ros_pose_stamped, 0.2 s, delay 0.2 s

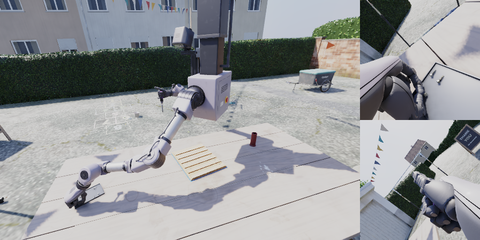R 562 -163 348, -29 96 4, 96 29 6, 0, tips 65 95 80, 21 35 64, 5 32 59, -11 30 56, -27 40 69. L 421 744 4, 0 1 -100, -69 -72 -1, 0, tips 14 -41 108, 21 -50 109, 5 -44 69, -11 -40 61, -27 -38 56. Base. Camera -378 961 734, 49 -77 -41, -85 -52 -5
right_pose: {position: {x: 0.5619, y: -0.1633, z: 0.3478}, orientation: {x: -0.395, y: -0.569, z: -0.448, w: 0.565}}
right_gripper: {position: 0.0000}
right_thumb: {thumb_x: 0.0654, thumb_y: 0.0952, thumb_z: 0.0799}
right_index: {index_x: 0.0210, index_y: 0.0346, index_z: 0.0637}
right_middle: {middle_x: 0.0050, middle_y: 0.0315, middle_z: 0.0586}
right_ring: {ring_x: -0.0106, ring_y: 0.0297, ring_z: 0.0557}
right_little: {little_x: -0.0273, little_y: 0.0396, little_z: 0.0687}
left_pose: {position: {x: 0.4207, y: 0.7444, z: 0.0044}, orientation: {x: -0.929, y: 0.371, z: 0.002, w: 0.004}}
left_gripper: {position: 0.0000}
left_thumb: {thumb_x: 0.0145, thumb_y: -0.0415, thumb_z: 0.1077}
left_index: {index_x: 0.0211, index_y: -0.0495, index_z: 0.1089}
left_middle: {middle_x: 0.0050, middle_y: -0.0436, middle_z: 0.0692}
left_ring: {ring_x: -0.0114, ring_y: -0.0401, ring_z: 0.0612}
left_little: {little_x: -0.0271, little_y: -0.0375, little_z: 0.0556}
base: {forward: 0.0000, left: 0.0000, turn_left: 0.000}

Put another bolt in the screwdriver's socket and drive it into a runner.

right_pose: {position: {x: 0.5622, y: -0.1635, z: 0.3483}, orientation: {x: -0.396, y: -0.571, z: -0.447, w: 0.563}}
right_thumb: {thumb_x: 0.0644, thumb_y: 0.0958, thumb_z: 0.0799}
right_index: {index_x: 0.0210, index_y: 0.0371, index_z: 0.0610}
right_middle: {middle_x: 0.0050, middle_y: 0.0357, middle_z: 0.0564}
right_ring: {ring_x: -0.0106, ring_y: 0.0316, ring_z: 0.0527}
right_little: {little_x: -0.0273, little_y: 0.0398, little_z: 0.0672}
left_pose: {position: {x: 0.4260, y: 0.7352, z: 0.0046}, orientation: {x: -0.929, y: 0.371, z: 0.002, w: 0.003}}
left_thumb: {thumb_x: 0.0161, thumb_y: -0.0475, thumb_z: 0.1048}
left_index: {index_x: 0.0202, index_y: -0.0442, index_z: 0.1059}
left_middle: {middle_x: 0.0050, middle_y: -0.0436, middle_z: 0.0653}
left_ring: {ring_x: -0.0114, ring_y: -0.0411, ring_z: 0.0573}
left_little: {little_x: -0.0271, little_y: -0.0385, little_z: 0.0530}
base: {forward: 0.0000, left: -0.0003, turn_left: 0.000}
